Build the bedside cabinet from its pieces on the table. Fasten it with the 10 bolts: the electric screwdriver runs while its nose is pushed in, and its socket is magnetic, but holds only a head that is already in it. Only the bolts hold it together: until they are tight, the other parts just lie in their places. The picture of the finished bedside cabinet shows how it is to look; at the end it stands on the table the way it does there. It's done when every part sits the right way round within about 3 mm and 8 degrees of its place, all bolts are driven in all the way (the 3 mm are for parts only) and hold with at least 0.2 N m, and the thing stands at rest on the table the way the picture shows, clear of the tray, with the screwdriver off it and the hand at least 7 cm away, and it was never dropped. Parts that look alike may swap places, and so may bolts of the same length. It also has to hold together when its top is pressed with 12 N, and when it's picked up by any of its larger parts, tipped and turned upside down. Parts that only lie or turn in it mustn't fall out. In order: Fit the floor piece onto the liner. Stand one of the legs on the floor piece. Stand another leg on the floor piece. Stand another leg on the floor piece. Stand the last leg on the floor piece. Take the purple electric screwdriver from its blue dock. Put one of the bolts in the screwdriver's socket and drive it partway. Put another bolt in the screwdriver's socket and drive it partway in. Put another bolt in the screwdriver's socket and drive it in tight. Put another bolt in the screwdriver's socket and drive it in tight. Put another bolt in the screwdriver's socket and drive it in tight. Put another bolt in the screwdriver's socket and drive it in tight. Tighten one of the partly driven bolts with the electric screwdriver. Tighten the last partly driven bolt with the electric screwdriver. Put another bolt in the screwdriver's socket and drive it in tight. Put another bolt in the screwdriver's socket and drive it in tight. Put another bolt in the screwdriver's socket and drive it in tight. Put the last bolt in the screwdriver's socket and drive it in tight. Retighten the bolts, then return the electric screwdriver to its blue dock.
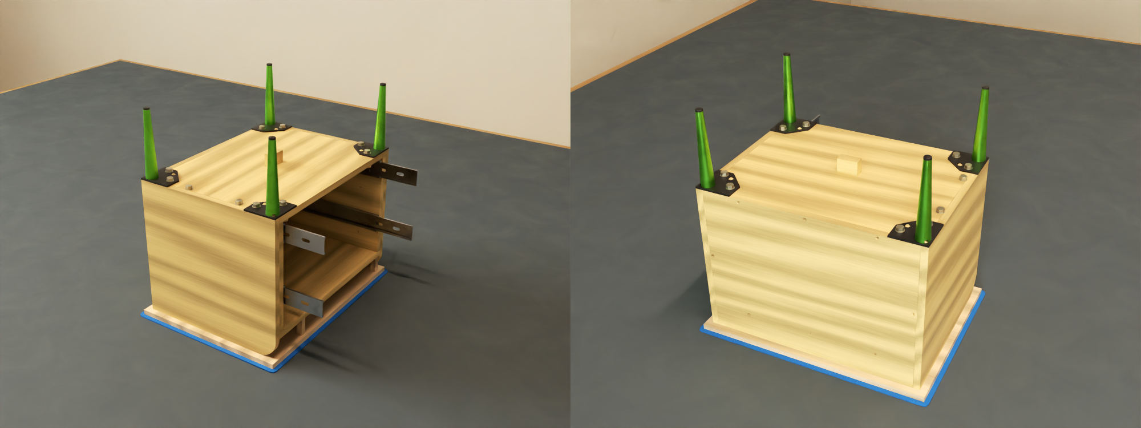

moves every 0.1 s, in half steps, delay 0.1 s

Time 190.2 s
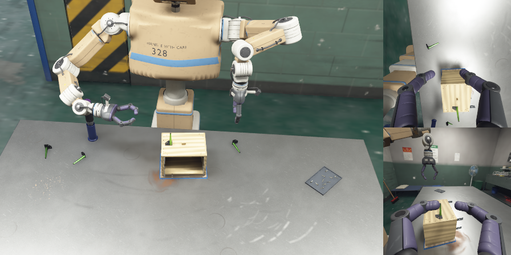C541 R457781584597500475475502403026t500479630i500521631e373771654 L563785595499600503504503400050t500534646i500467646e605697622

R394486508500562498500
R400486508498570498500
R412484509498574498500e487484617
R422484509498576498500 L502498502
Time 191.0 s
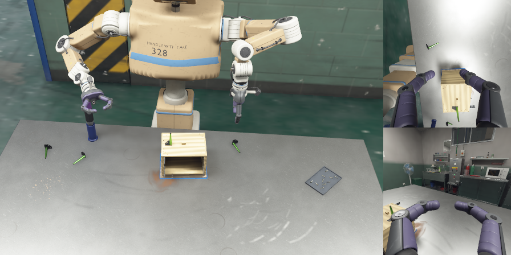C541 R422775584542499409409501458026t500479630i500521631e366769698 L563785595499600503504503400050t500534646i500467646e605698622

hold
R500500502
hold
hold
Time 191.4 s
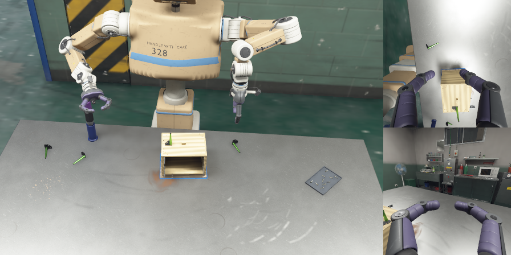C541 R420776583538499407407502462026t500479630i500521631e368771701 L563785595499600503504503400050t500534646i500467646e605698622

B500498500
B500489500
B500475500
B500460501
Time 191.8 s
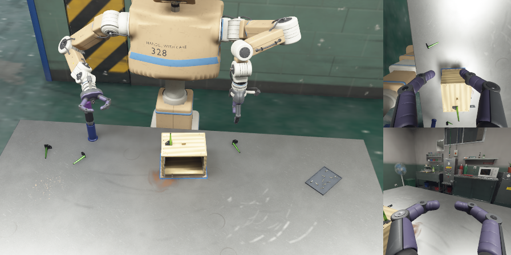C541 R419775584537499407407501463026t500479630i500521631e367772701 L561785595499600503504503400050t500534646i500467646e603698622

B501450501
B501441501
B501440501
B500441501
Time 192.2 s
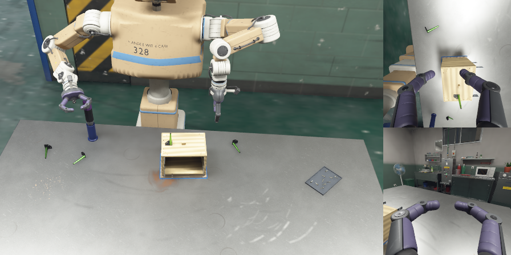C541 R396776584538499407407502462026t500479630i500521631e348771702 L539785596499600503504503400050t500534646i500467646e584697623

B500450501
B500458500
B500473500
hold
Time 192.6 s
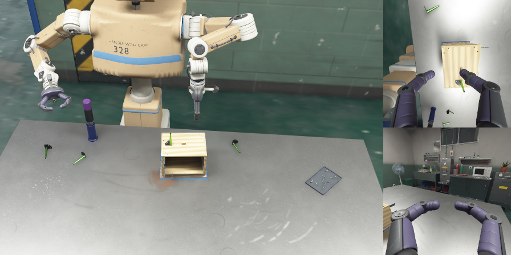C541 R377776585538499407407502462026t500479630i500521631e327772702 L520785598500600503504503400050t500534646i500467646e563698625

hold
hold
hold
hold
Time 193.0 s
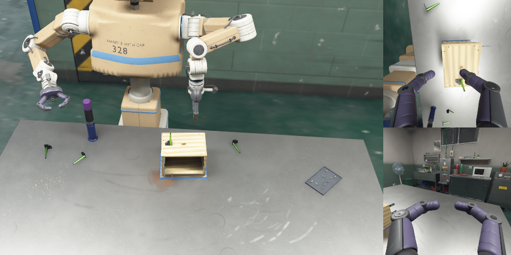C541 R377775585538499407408502462026t500479630i500521631e324772702 L520785598499600503505503400050t500534646i500467646e561698625

hold
hold
hold
hold
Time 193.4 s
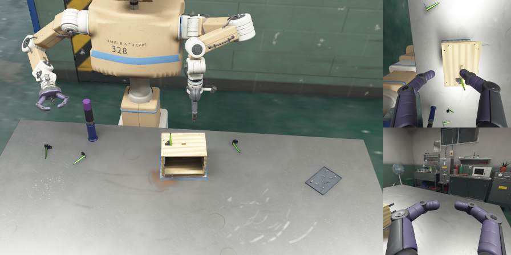C541 R376776585538499407408502462026t500479630i500521631e324772703 L519785598499600503504503400050t500534646i500467646e560697625

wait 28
Li500499500
Lt500507502i500493502
Lt500517503i500479503
Lt500533501i500467501
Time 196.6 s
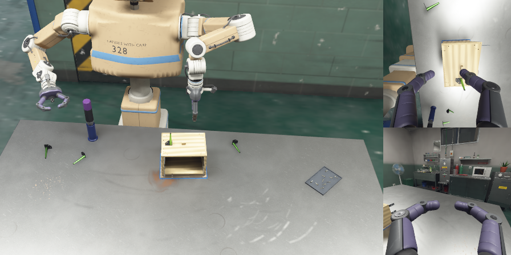C541 R376776585538499407407502462026t500479630i500521631e324772703 L519785598499600503504503400053t500535647i500465647e560698625

Lt500530499i500468498
Li500479497
Lt500511497
hold
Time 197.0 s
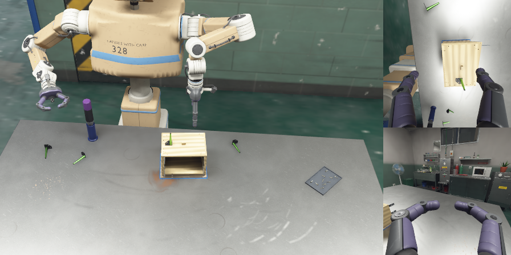C541 R376776585538499407407502462026t500479630i500521631e324772703 L519785598499600503504503400124t500570648i500430648e560698625

hold
Lt500500499
Lt500499500
hold
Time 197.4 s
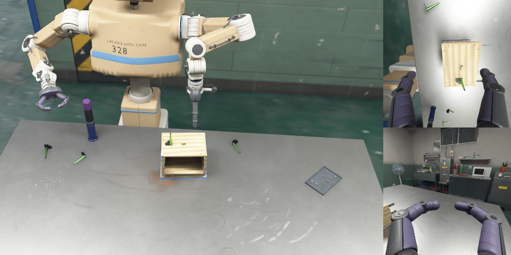C541 R376776585538499407407502462026t500479630i500521631e324772703 L519785598499600503504503400126t500575646i500427647e560698625

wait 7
Lt500495501i500505500
L500492502t500487501i500511500
L500486502t500488500i500511500
L500482502500498500500t500491499i500510499
L498484502500496500500t500494499i500510499e492484504
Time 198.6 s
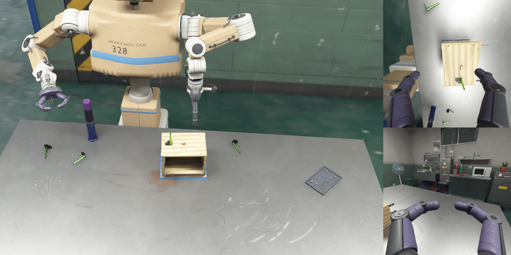C541 R376776585538499407407502462026t500479630i500521631e324772703 L519784598499600503505503400110t500563647i500437647e560697625

L496486500500494500500t500495500i500511500
L494488498500490500500t500495500i500512500
L490490495500482500500t500493500i500512497
L485494491500472500500t500492500i500512493
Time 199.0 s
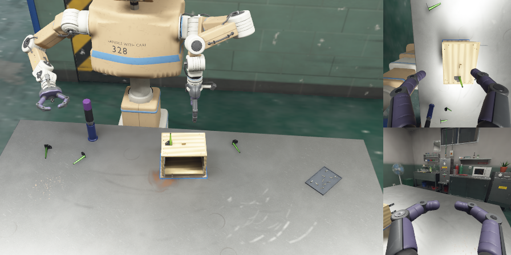C541 R376776585538499407407502462026t500479630i500521631e324772703 L518781597499600503509503400089t500556646i500450647e559694626

L475502485500456500500t500492500i500513485
L467510482500440500500t500492498i500512487
L461516480500432500500t500492495i500510492
L461518478498428500500t500492491i500509497
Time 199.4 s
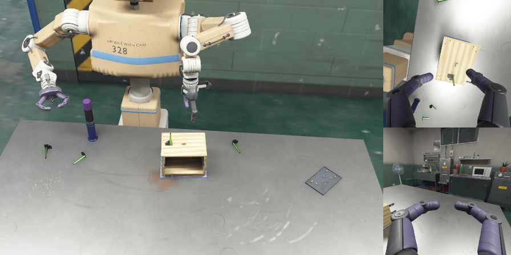C541 R376776585538499407407502462026t500479630i500521631e324772703 L513782595499600503538503407061t500545646i500468633e554695622

L459518476498428500500t500490488i500505499
L461520476498428502500t500489489i500504499e456512474
L461520478498428502500t500491493i500502500e453502481
L461520478498426502500t500494497
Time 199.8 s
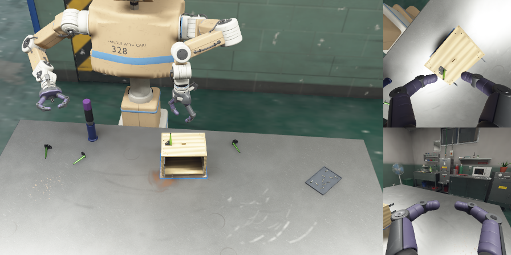C541 R376776585538499407407502462026t500479630i500521631e324772703 L504786591498600501578502437040t500532633i500475630e546698616

L461522478500428500500t500495499
L465528480500430500500t500506503i500502499
L475534485498440500500t500497500i500501500
L488536493498456502500e485526487
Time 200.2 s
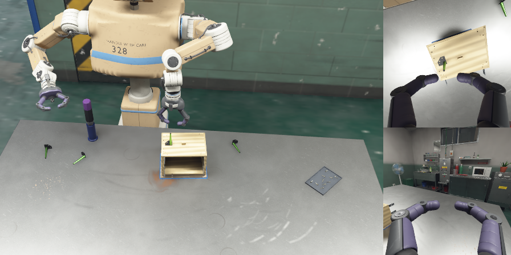C541 R376776585538499407407502462026t500479630i500521631e324772703 L495791587498600500599502483034t500527631i500477630e536702611

L498524498498476502500
hold
L502500504
hold
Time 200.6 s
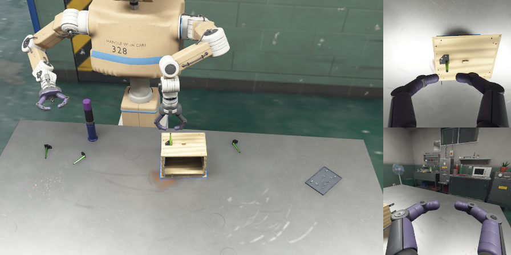C541 R376776585538499407408502462026t500479630i500521631e324772703 L493797586497600499600503505029t500524630i500477631e535705610

hold
hold
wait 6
L502512502
L502532500
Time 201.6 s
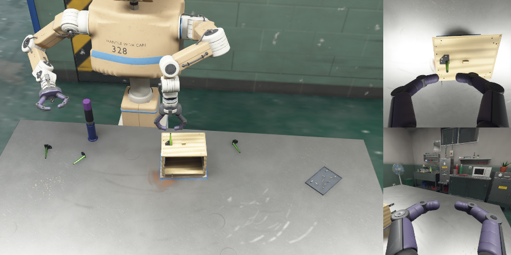C541 R376776585538499407407502462026t500479630i500521631e324772703 L493797586497600499600503504029t500523630i500477631e535706610

L502548500
L502552500
L504548502
L502542502
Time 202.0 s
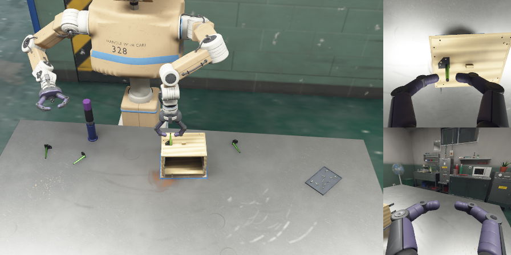C541 R376776585538499407407502462026t500479630i500521631e324772703 L493807585498600499600503504029t500523630i500477631e534711608

L502528502
hold
hold
hold
